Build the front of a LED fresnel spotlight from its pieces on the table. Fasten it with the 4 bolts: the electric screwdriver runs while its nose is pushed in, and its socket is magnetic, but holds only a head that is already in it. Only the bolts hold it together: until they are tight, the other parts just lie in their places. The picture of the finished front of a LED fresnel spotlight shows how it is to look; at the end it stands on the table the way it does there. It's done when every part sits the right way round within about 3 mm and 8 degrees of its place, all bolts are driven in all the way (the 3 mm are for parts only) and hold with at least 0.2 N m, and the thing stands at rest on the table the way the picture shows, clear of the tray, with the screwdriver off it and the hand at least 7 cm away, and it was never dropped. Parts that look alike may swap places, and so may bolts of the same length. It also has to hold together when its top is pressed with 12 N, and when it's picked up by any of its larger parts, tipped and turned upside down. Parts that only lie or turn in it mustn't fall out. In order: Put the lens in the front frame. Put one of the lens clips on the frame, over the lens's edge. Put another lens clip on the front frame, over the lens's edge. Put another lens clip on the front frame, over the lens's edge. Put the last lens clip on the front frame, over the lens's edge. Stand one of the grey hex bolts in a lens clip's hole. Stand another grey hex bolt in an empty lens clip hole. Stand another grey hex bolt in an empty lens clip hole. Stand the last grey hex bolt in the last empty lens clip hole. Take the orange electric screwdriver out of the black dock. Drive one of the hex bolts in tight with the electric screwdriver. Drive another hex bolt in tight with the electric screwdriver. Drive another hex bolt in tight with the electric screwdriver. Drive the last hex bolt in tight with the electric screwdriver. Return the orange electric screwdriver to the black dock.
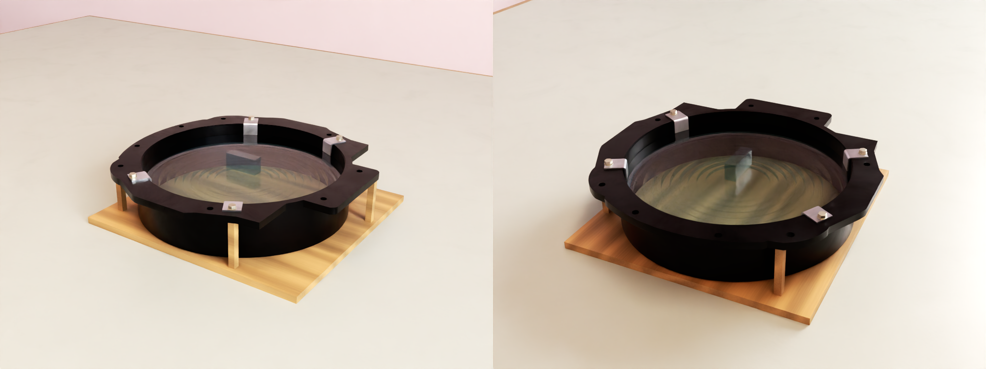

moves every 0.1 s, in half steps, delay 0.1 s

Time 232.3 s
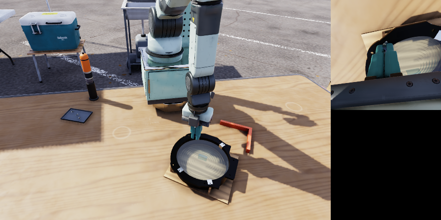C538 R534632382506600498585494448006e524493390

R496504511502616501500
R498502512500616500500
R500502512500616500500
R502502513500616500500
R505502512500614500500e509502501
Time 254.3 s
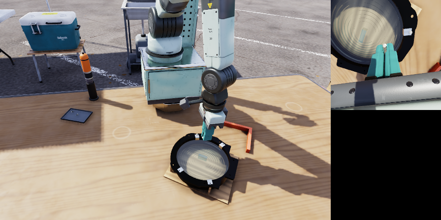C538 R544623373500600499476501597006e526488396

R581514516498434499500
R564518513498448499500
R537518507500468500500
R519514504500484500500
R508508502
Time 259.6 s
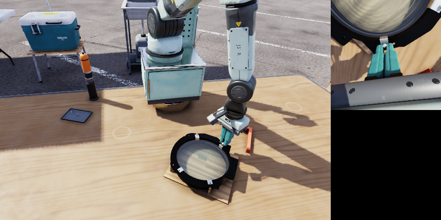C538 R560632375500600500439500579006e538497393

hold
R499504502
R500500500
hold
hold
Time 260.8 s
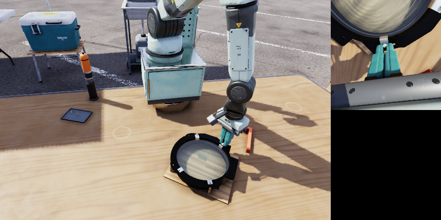C538 R560633375500600500439500579006e538497393

hold
hold
hold
R501500498502500497500
R500500500504500493500
R500498500507500492500
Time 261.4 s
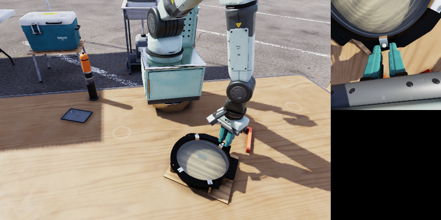C538 R560633376500600500439500579016e538497392

R502498501509500489500
R501498498510500487500
R500498500510500487500
R500498500511500485500
R500498500511500485500
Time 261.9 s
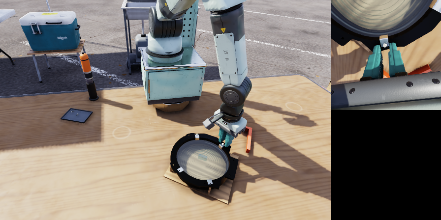C538 R560632376510599507439500579016e525499386

R500498500511500485500
R501498503513500485500
R499498502514500483500
R500498500512500484500
R500500500511500485500
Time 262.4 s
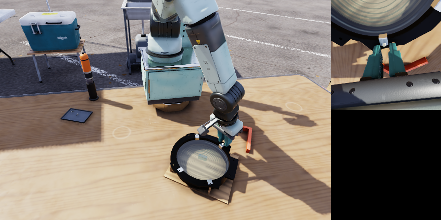C538 R560631376523596518439500579016e508505379

R500500500509500489500
R500502500507500492500
R500500500
R500500500
hold
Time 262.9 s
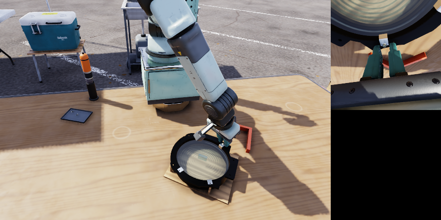C538 R560631376531592524439500579016e497511376

hold
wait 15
R500500500500496500500
R499500502
R499500502500496500500
hold
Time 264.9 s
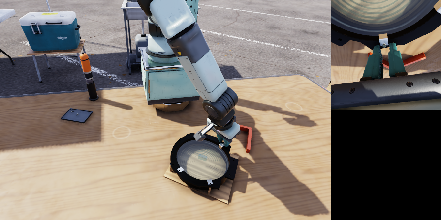C538 R560631376531592524437500578016e497511376

hold
R500500500500500500484
hold
hold
hold
hold
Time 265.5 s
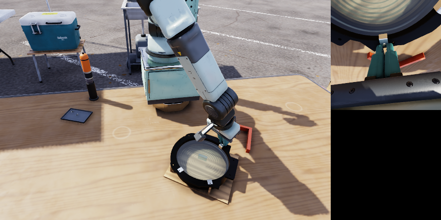C538 R560631376531592525437500577006e497511376

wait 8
R500502500
hold
R499504502499500502500
R500504500496500507500
R500504500493500512500
R500504500493498517500
R500504500493498517500
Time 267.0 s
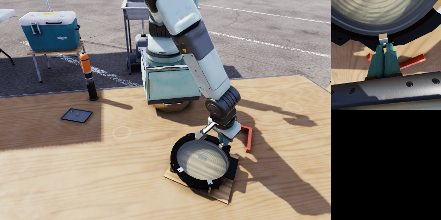C538 R560631376527594522437500577006e502508377

R500504500493500517500
R500504500492500514500
R500504500492498514500
R500504500494498515500
R500504500493500517500
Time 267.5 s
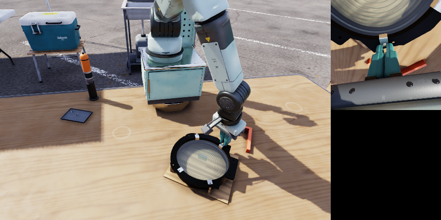C538 R560632376514598516436496577006e516503381

R500504500493500517500
R500504500491500516500
R500504500492498514500
R499506502494494515500
R496504502496474511500
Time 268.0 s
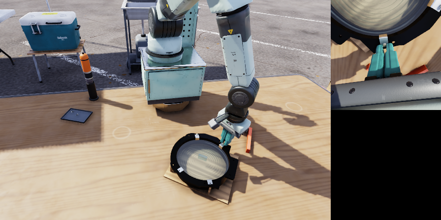C538 R561632376500600509436493576006e530500387

R494504503497436505500
R491504504499406502500
R489504503500394500500
R489502503500394500500
R488502500500398500500
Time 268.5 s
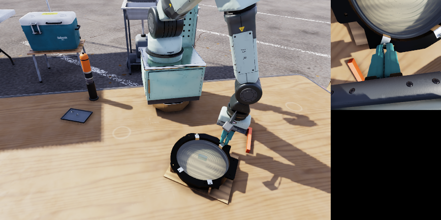C538 R559632377491600503405491530006e534499389

R492504498500418500500
R494504499500444500500
R498504499500472500500
R500504500502502501500
R502502501502532501500
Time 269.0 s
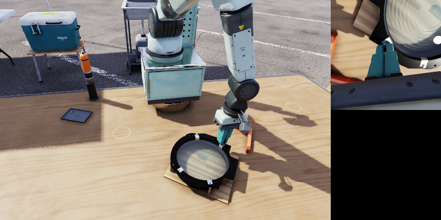C538 R557632377492600497405491469006e532499388

R506504501501562498500
R509504501500588500500
R510504499500604500500
R509504496500608500500
R507504495500614500500
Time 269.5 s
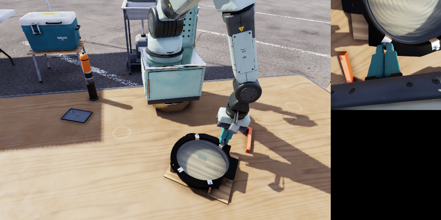C538 R559632377491600502403491524006e533499388

R507504492500612500500
R505502491499614502500
R503502490499614502500
R502504489499612502500
R500504488502614501500
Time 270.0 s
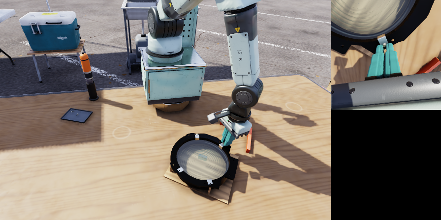C538 R561632375498600508467491594006e535499389

R497504489502614501500
R494504490500614500500
R492502491499614502500
R491502492499614502500
R491502495501612503500
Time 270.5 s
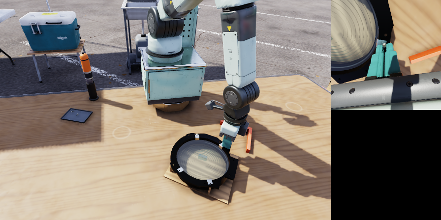C538 R561632372507600507560490579006e536498390

R490502497502612501500
R489502498502612501500
R488504500500614500500
R489504503500612500500
R490502506500610500500
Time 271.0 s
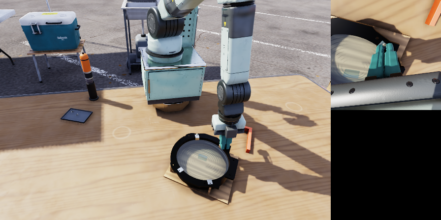C538 R558632371510600499599490493006e539496393

R492502507502614501500
R493502508502614501500
R494502510500610500500
R496502511500612500500
R498504511500608500500
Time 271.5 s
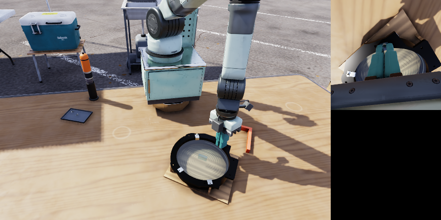C538 R556632373505600492549490413006e547495399

R500504512500608500500
R503504511500604500500
R504504509500602500500
R507504508500606500500
R508504507500608500500
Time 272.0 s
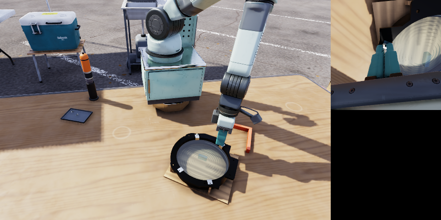C538 R556632375497600492458491410006e565499413

R510504506500612500500
R511504504500608500500
R511504502499600502500
R509504501500582500500
R507504500500558500500e520524514
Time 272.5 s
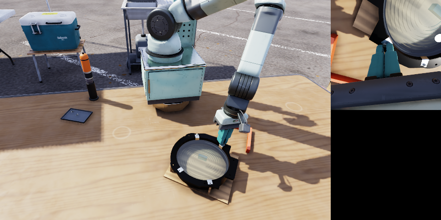C538 R558632377491600498402491480006e579509425

R504502498500534500500
hold
R501504498
R501504498498500499500
hold
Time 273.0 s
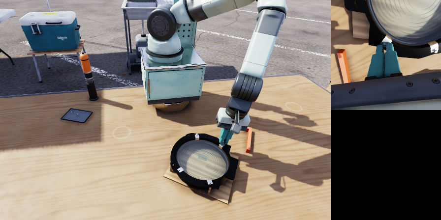C538 R559632377491600501401491509006e581512427

hold
hold
R501502498
R500500500
R500498500500500500500
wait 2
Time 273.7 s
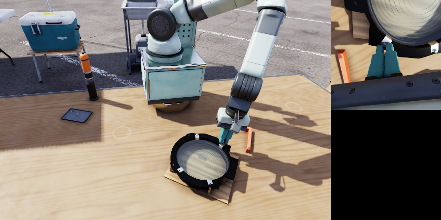C538 R559632377491600500401491509006e581512427

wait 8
R500500500500500500514
R500500500500500500510
hold
hold
hold
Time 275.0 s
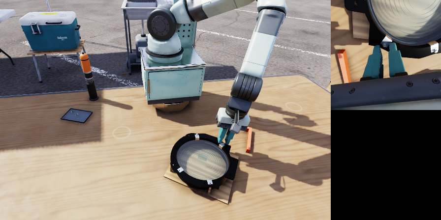C538 R559632377491600501401491509016e581512427

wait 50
R500498500
R500490500
R496482500
R474476492503504499500
R452474484508506498496
R429476475512508495500
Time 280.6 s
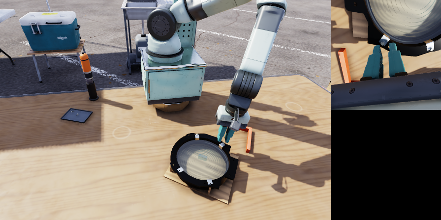C538 R557629377491600501401491510016e580510427

R414482474514510496500
R401486476515512497500
R398490481516512496500e452508422
R396494484516512496500
R396496489516512496500
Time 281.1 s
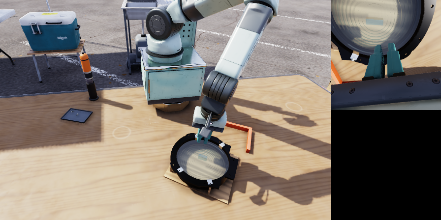C538 R535625371495599514402493518012e569508410

R396500496515512495500
R394500499515512495500
R396502500515512495500
R392502503514512496500
R397502508513510494500
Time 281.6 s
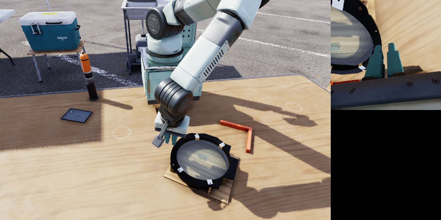C538 R508624369502596527404495528012e552512391

R397500510513510494500
R396500516513512494500e422532451
R400502521513512494500
R400502526513512494500
R402502527513512494500
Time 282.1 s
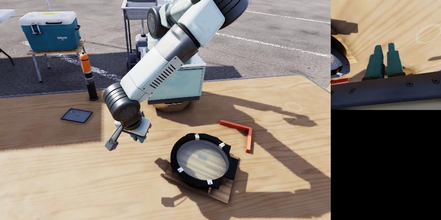C538 R481625372511592538407496537012e532519377

R400502530513512494500
R402502534513512494500
R403504541514512492500
R407508546512510491500
R407508550511510493500
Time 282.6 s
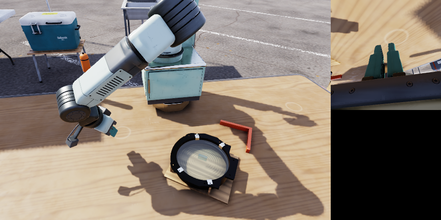C538 R459625379520587545411497545012e508527370

R408506551511512493500
R412506558512512491500
R417508561512512491500
R418510563512512491500
R418510563512512491500
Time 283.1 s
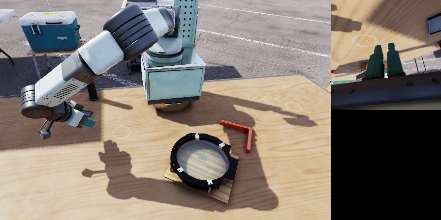C538 R433627394533579552416499554012e482537370

R420512567511510493500
R423512571509510492500
R428514574510512490500
R432516574510512490500
R436522576510512490500
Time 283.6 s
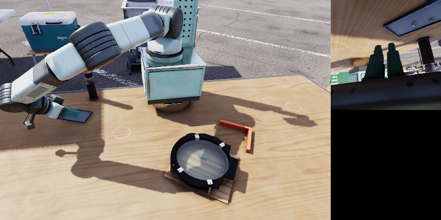C538 R413630411545570556422500563012e457548379

R441524575509512492500
R456528565508510493500
R468528551506506494500
R481528533505504496500
R490522517
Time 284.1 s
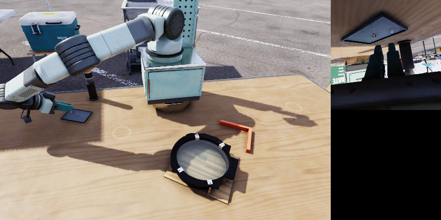C538 R399636429555562556428501570012e439561394

R497512505
hold
hold
hold
hold
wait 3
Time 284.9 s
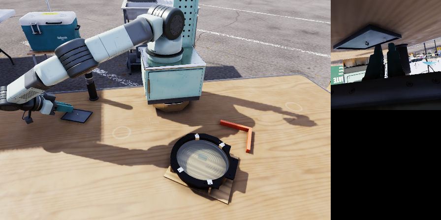C538 R398639431556561556429500570012e437564397

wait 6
R502502501
R502506504
R504510505
R503510506e503512499
R504510505
R502508504
R502506501
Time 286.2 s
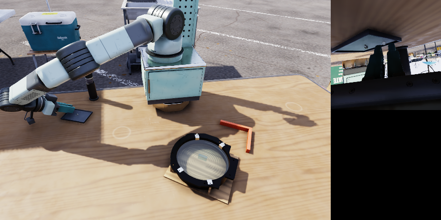C538 R399641432556561556429500570012e437565397

R501504503
R499504502
R500506500
R500506500
R500500500
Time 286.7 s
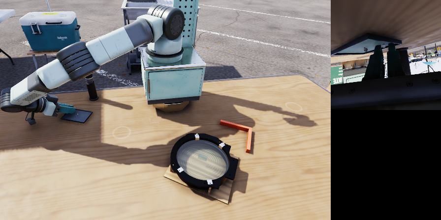C538 R399643432556561556429500570012e437566397

R502500501
hold
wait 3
R500500500500500500488
hold
hold
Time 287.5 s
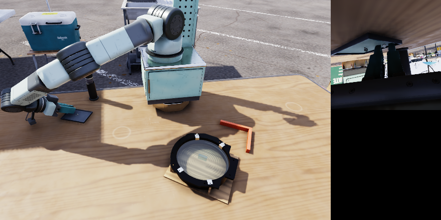C538 R399643432556561556429500570012e438566397

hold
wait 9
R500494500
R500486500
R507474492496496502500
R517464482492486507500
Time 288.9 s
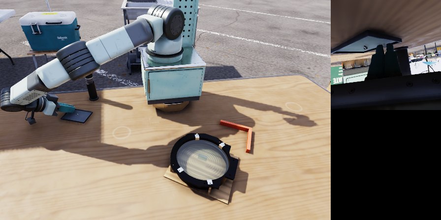C538 R399641433556561556429500570006e438565397

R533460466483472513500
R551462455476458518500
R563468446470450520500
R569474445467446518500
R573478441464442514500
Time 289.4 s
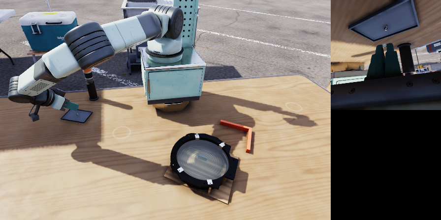C538 R409633424533575557413501549007e458545379

R575480442465442510500
R576480440467442506500
R579482439466440503500
R582484437466438499500
R585484436468438495500
